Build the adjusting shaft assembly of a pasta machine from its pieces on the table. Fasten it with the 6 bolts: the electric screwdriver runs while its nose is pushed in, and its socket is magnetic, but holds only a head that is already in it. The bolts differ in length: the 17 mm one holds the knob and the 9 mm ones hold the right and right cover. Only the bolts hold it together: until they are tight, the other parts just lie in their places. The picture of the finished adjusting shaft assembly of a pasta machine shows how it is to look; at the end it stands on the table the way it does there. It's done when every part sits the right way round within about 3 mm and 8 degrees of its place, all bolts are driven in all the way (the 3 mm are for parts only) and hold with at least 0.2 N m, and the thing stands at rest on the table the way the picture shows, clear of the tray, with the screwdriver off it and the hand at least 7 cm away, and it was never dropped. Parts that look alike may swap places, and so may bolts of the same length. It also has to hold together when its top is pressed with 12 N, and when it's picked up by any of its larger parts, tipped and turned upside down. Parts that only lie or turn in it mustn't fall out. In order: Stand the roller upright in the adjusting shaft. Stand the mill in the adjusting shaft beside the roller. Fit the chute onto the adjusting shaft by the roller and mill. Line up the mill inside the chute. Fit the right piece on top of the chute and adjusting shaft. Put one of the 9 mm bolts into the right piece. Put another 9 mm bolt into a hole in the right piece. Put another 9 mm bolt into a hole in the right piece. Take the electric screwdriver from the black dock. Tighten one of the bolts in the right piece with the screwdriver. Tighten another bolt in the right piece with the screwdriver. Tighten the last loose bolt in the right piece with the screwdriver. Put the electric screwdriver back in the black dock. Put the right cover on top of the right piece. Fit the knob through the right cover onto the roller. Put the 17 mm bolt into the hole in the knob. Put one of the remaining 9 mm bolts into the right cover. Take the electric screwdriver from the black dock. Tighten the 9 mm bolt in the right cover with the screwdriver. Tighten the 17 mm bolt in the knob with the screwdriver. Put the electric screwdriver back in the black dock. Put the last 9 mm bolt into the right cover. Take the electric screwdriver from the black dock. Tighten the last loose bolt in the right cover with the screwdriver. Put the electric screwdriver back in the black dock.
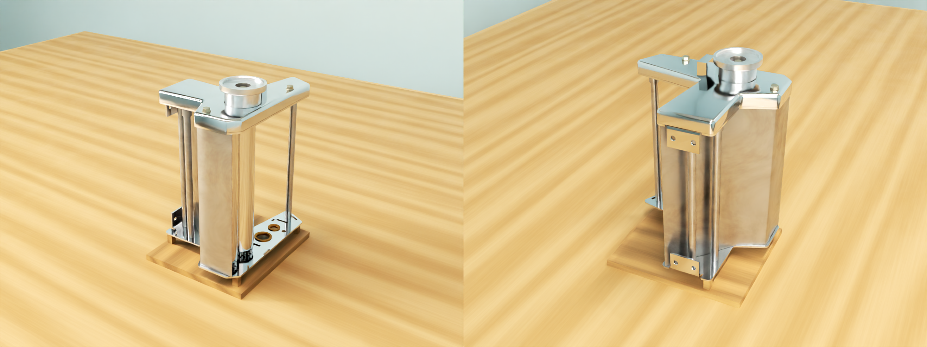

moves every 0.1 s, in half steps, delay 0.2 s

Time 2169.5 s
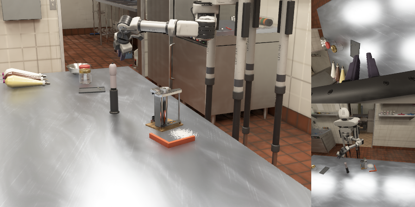C517 R454604773487580559548557433017e550561719

R447504580479480473505
R447502580477478477500
R445500582475478479500
R445502584475478483500
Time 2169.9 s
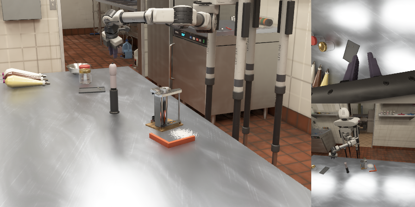C517 R443605791500589546568534435022e526547728

R447506586478478487500
R449518582478478491500
R451532578478478495505
R456554565480480497500
